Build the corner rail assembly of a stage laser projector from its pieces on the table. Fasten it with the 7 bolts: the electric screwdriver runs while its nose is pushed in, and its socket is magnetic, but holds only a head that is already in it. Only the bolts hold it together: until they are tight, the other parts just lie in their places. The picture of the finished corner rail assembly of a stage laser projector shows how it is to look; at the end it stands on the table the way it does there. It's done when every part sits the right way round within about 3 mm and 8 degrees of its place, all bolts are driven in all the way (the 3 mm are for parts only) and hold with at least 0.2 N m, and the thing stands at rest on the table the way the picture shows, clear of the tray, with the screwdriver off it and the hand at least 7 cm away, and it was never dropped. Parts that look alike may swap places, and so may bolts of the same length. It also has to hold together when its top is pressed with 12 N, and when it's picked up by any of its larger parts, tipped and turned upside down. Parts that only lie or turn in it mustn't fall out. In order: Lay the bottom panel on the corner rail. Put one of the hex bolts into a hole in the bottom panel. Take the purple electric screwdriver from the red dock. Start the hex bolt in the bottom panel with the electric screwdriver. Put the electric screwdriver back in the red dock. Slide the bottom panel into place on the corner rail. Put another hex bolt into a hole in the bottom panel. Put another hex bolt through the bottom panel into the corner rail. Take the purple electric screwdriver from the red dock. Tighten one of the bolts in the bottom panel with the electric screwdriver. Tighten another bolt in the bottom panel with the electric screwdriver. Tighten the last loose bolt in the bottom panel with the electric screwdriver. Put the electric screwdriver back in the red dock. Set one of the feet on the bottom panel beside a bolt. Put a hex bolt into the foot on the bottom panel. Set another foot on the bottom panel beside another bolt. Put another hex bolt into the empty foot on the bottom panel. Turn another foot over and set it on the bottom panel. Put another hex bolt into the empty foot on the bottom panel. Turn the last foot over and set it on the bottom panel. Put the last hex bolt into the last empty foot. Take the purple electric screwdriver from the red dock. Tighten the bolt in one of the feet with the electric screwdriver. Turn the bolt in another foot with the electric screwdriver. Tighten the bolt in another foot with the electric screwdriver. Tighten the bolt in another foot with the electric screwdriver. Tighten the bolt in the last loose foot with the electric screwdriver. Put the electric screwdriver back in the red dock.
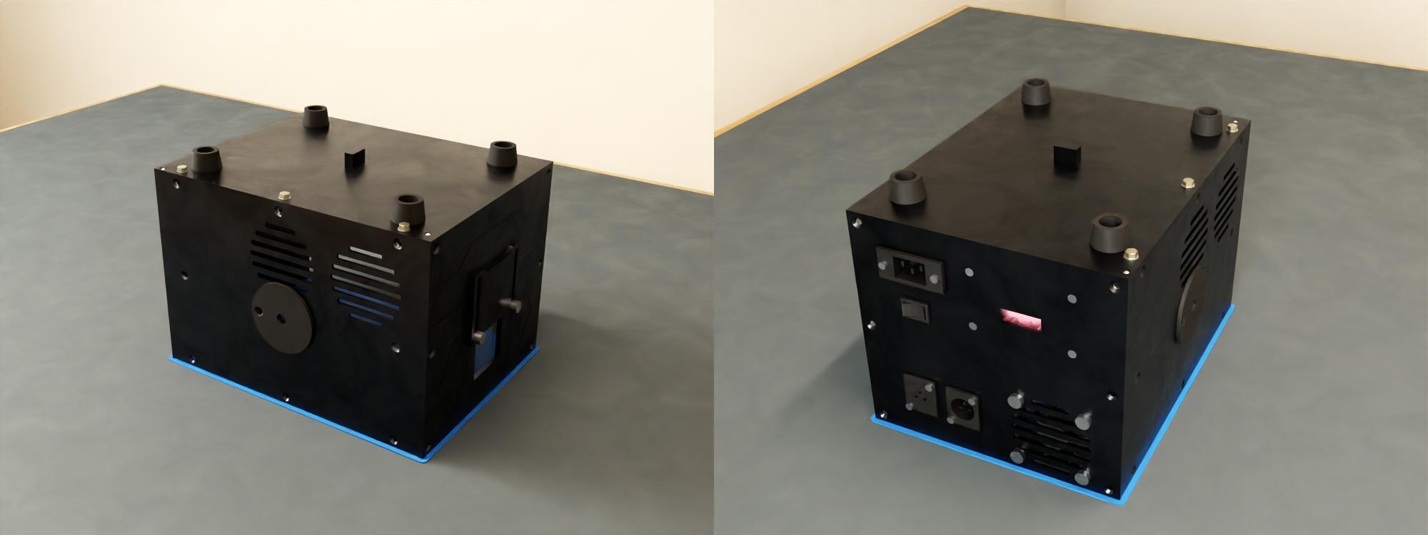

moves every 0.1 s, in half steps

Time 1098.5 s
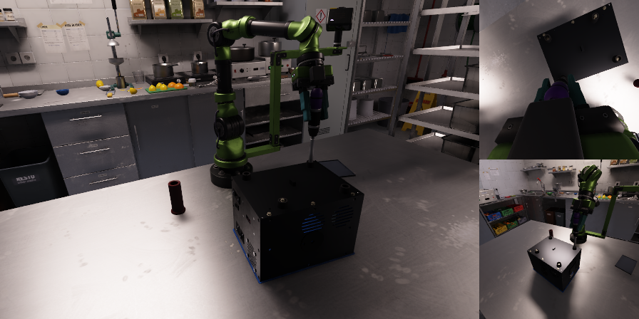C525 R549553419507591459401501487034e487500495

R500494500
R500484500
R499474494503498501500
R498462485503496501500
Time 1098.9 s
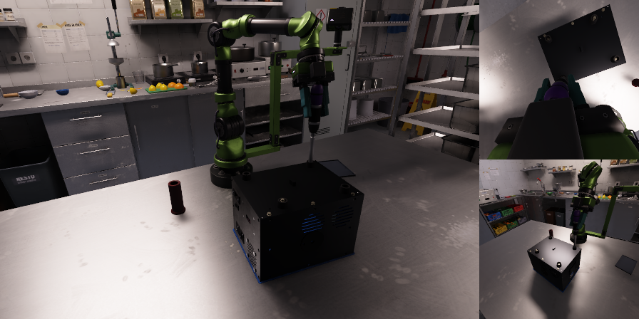C525 R548549419506591460401501487034e487500494

R496462470503494501500
R492464449503490501500
R484470430504486500500
R475480417504482500500
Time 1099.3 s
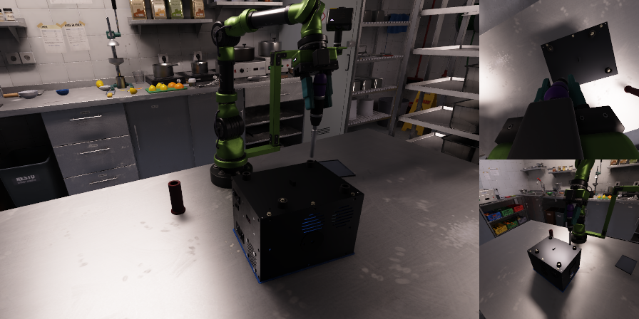C525 R547542409509593463402501480034e491500488

R466490409502480499500
R457498407499480498500
R449504409497482499500
R445510417495484499500
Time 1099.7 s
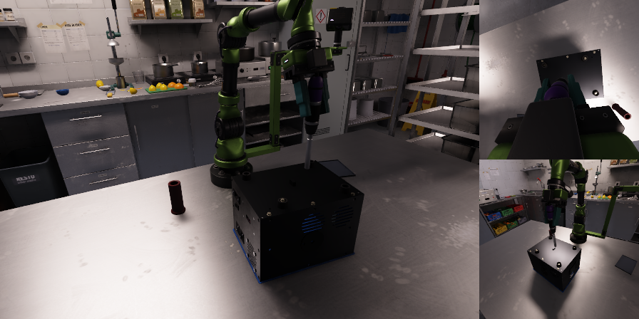C525 R538542389515593466406502466034e496501477

R447514429495486499500
R453512446496490500500
R463510462497494499500
R476506475497496499500
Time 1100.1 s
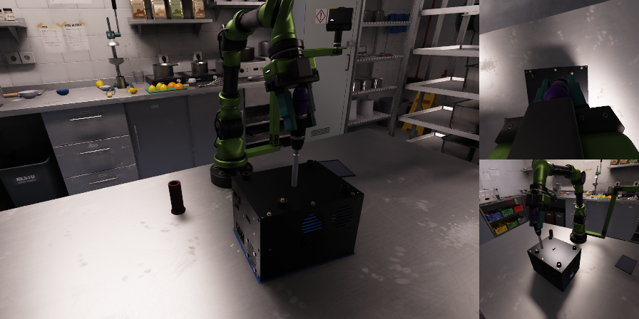C525 R529544378518592464409502459034e496502471

R487504487
R494502494
hold
hold
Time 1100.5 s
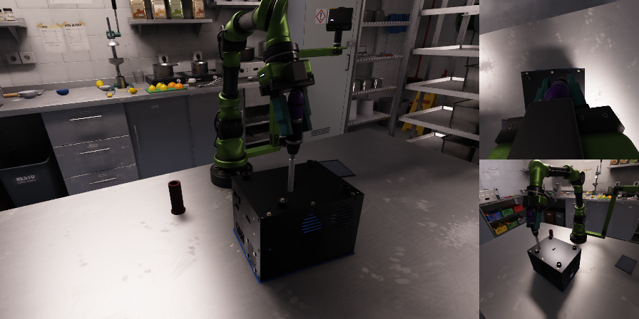C525 R527545375518591464409502458034e496503470

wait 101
R496500498
R491500494
R483504487
R477506486
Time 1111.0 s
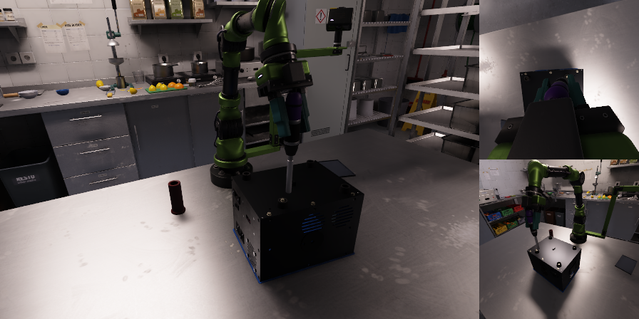C525 R526546374518591464409502458034e496503469

R481508488
R491508494
R496506498
hold
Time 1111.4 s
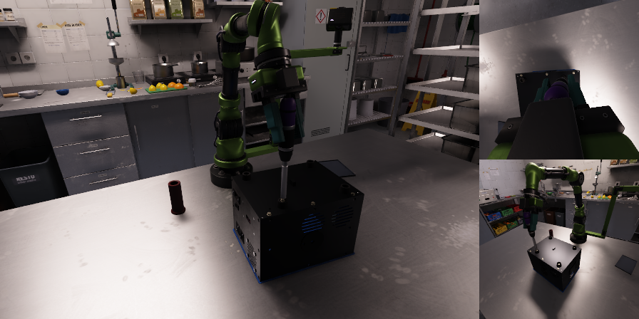C525 R523548372518591464409502458034e496503468

R500500500
hold
hold
hold
hold
hold
hold
hold
hold
hold
hold
hold
hold
hold
hold
hold
hold
hold
hold
hold
hold
hold
hold
hold
hold
hold
hold
hold
hold
hold
hold
hold
hold
hold
hold
hold
hold
hold
hold
hold
hold
hold
hold
hold
hold
R498500501
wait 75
R499498498
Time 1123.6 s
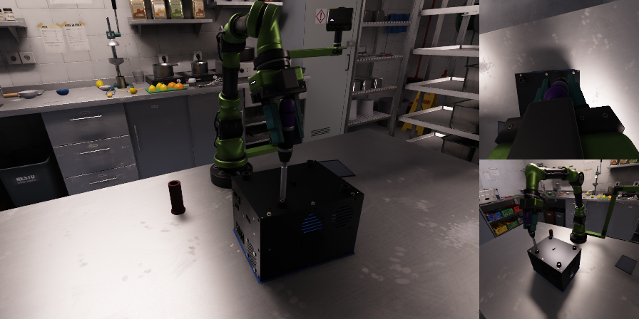C525 R522548372518591464409502458034e496503468

hold
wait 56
R498500501
R498502501
R500502500
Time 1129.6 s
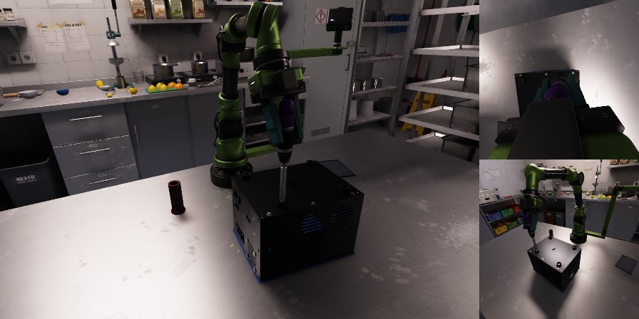C525 R522548372518591464409502458034e496503468

R500502500
R501502502
hold
R500502500
